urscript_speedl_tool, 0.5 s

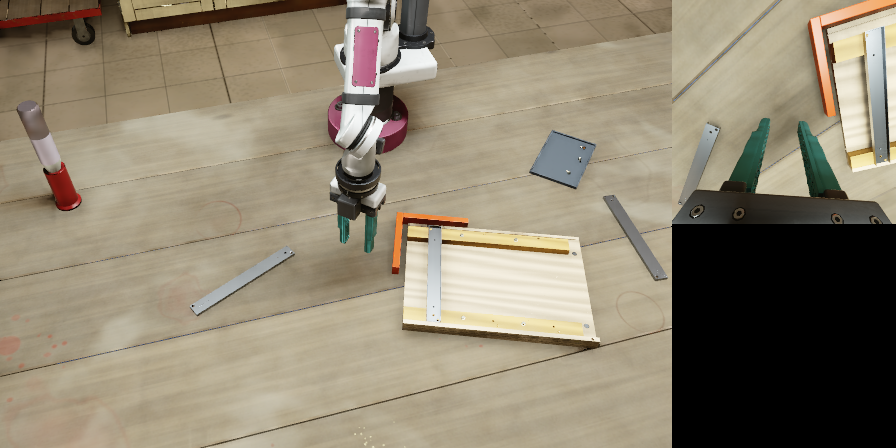R 35 846 731, 1 100 2, 88 0 -47, 35. Camera 1668, 0 74 67, 100 0 0

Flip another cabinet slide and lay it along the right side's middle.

speedl(in_tool([-0.061, -0.188, 0.022, -0.03, -0.04, 0.61]), a=5)
rq_move(143)
